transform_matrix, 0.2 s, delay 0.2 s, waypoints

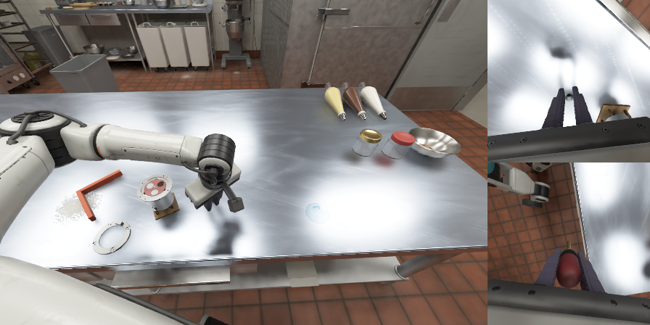R 384 -368 263, 0 1 -100, 100 2 0, 36. L 408 211 15, 14 24 -96, -87 49 -1, 17. Base. Head 18 45. Camera 147 25 495, 67 22 -71, 31 -95 0
right matrix: -0.016 1.000 -0.002 0.384 1.000 0.016 0.006 -0.368 0.006 -0.002 -1.000 0.263; gripper: 0.036
left matrix: -0.467 -0.873 0.141 0.408 -0.840 0.487 0.240 0.211 -0.278 -0.006 -0.961 0.015; gripper: 0.017
base: 0.000 0.000 0.000
head: 0.315 0.786

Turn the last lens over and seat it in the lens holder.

right matrix: -0.022 1.000 0.004 0.383 1.000 0.022 0.003 -0.368 0.003 0.004 -1.000 0.264; gripper: 0.026
left matrix: -0.471 -0.872 0.135 0.408 -0.839 0.489 0.236 0.211 -0.272 -0.002 -0.962 0.015; gripper: 0.024
